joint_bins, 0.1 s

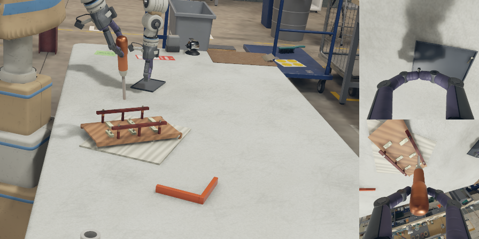R joints 110 39 -101 122 -59 -10 73, 434 -143 281, 42 35 -84, -24 93 27, 29, tips 0 -23 145, 0 22 146. L joints 84 42 -115 91 -60 -5 57, 375 332 36, -1 -1 -100, -15 99 -1, 0, tips 0 7 129, 0 -6 129. Torso joints 533. Base. Camera 1030 -1779 739, -22 91 -36, 96 27 9

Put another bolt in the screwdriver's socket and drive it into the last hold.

121 127 128 128 140 122 123 28 128 128 128 128 128 128 123 121 139 115 120 139 163 0 128 128 128 128 128 128 128 128 128 128
